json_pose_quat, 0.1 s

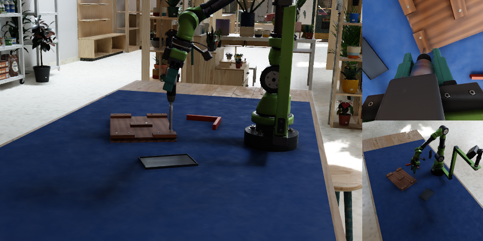R 328 50 179, 28 4 -96, 15 -99 1, 37. Camera -34 1545 434, 20 -95 -23, -98 -21 2
{"arm": {"position": [0.328, 0.050, 0.179], "rotation": [0.008, -0.987, -0.076, -0.145], "gripper": 0.037}}

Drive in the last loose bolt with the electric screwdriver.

{"arm": {"position": [0.328, 0.050, 0.176], "rotation": [0.008, -0.987, -0.076, -0.143], "gripper": 0.000}}
